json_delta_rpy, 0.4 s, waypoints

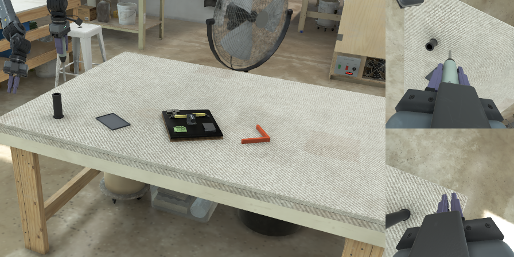R 471 -261 903, 58 0 -82, 28 -94 19, 11. L 306 -89 1057, -6 0 -100, -99 9 6, 35. Base. Camera 2140 722 1663, -89 -10 -45, -14 99 6

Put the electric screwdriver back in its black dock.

{"right": {"position": {"x": -0.2, "y": -0.4, "z": 0.1}}, "left": {"position": {"x": 83.0, "y": -5.2, "z": 14.0}, "rotation": {"roll": 0.5, "pitch": -3.2, "yaw": 15.9}, "grip": 0.00}}
